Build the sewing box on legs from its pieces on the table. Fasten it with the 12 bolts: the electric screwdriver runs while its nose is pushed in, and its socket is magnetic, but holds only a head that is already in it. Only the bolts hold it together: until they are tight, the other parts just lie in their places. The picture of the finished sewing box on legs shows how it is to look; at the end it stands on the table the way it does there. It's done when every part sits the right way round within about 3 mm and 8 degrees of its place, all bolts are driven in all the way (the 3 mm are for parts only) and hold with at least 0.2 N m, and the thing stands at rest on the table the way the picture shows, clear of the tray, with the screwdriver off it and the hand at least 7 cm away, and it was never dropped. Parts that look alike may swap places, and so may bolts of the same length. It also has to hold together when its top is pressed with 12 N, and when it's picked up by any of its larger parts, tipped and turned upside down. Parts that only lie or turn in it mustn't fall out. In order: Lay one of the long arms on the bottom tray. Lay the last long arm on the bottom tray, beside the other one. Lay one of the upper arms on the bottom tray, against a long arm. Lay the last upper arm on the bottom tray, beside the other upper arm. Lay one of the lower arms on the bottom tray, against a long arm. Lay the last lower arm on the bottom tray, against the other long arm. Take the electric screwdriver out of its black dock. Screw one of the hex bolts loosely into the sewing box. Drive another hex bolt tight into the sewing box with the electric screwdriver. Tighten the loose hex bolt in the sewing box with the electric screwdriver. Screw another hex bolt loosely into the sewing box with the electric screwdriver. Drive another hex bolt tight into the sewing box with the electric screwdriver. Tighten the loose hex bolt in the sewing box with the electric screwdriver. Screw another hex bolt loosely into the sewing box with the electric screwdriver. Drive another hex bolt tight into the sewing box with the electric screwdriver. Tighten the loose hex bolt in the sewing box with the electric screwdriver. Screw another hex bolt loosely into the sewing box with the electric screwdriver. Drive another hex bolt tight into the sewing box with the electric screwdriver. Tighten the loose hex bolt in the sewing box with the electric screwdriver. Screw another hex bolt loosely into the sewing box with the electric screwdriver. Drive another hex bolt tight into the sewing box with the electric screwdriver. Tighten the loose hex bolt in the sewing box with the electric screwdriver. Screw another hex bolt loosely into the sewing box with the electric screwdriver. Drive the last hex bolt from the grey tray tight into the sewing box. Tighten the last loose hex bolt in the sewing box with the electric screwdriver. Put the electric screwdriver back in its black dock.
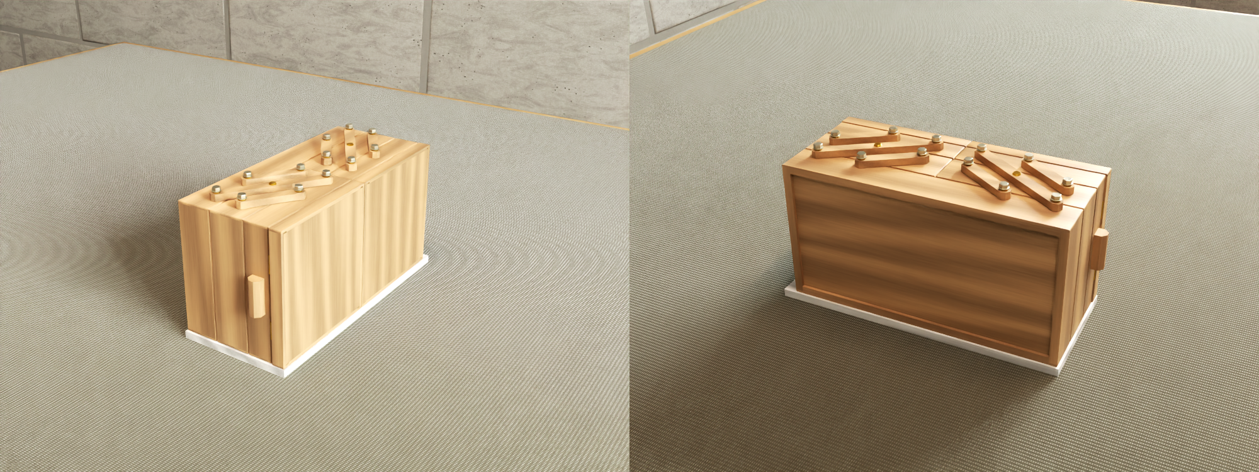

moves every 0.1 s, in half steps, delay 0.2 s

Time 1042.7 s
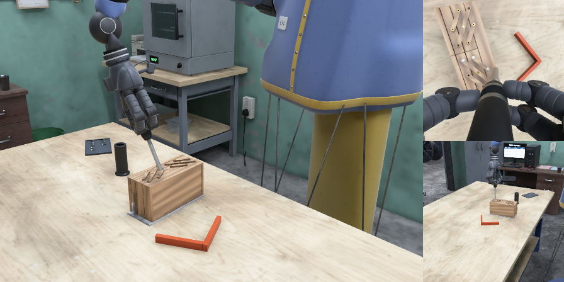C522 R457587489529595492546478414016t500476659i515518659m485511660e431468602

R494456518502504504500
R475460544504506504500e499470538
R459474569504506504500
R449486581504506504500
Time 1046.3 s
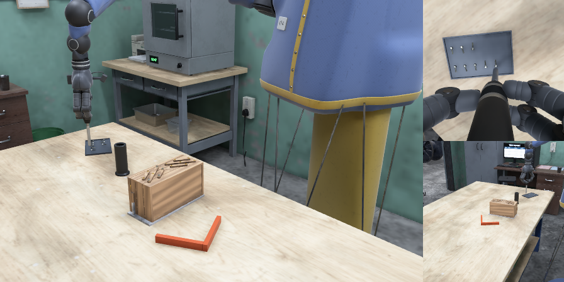C522 R386614599497600503512503401016t500476659i515518659m485511660e428480686

hold
hold
hold
hold
hold
hold
hold
hold
hold
hold
hold
hold
hold
Ri500486493
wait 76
R506500498
R510510500
R510516502
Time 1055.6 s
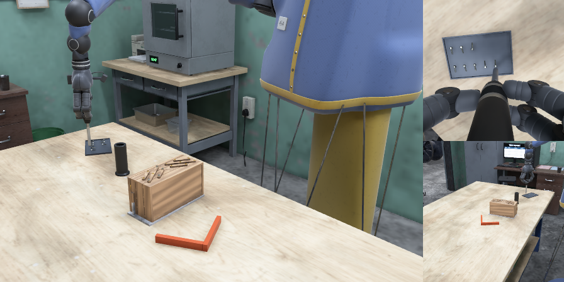C522 R386614599497600502512503401016t500476659i515518659m485511660e428480686

R506514502
R504508498
R504502498
R504498498500502502500
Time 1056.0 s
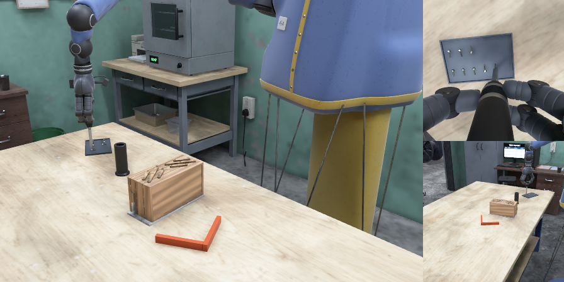C522 R387618599498600503512503401016t500476659i515518659m485511660e428482686

R506498500500508502500
R508498500500518500500
R512498500500526500500
R514498500500532500500
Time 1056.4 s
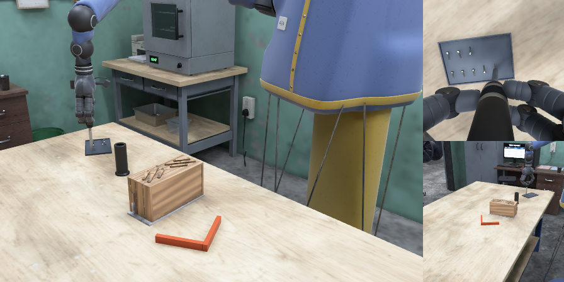C522 R388618599497600503505503400016t500476659i515518659m485511659e428483687

R516498500500536500500
R518498500500536500500e498510504
R518498500500536498500
R516498502500536498500
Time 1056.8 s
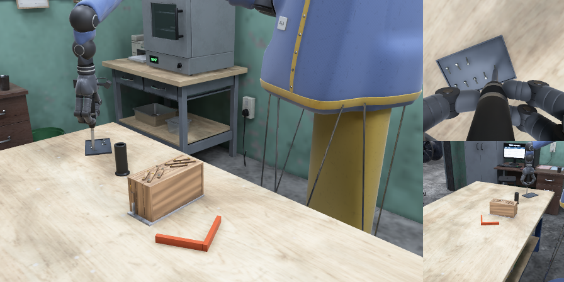C522 R391618600498600503476503403016t500476659i515518659m485511659e428485688

R516498502500536500500
R516498502500536500500e502510506
R516498500500534500500
R516498500500534500500
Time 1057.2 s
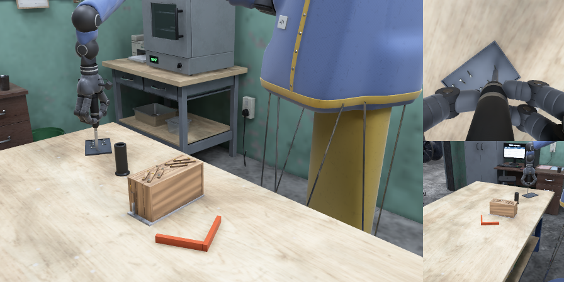C522 R394618600499600503451502413016t500476659i515518659m485511659e428487690

R516496500500536498500
R518496502500536498500e500510508
R518496502500536500500
R516496500500536500500
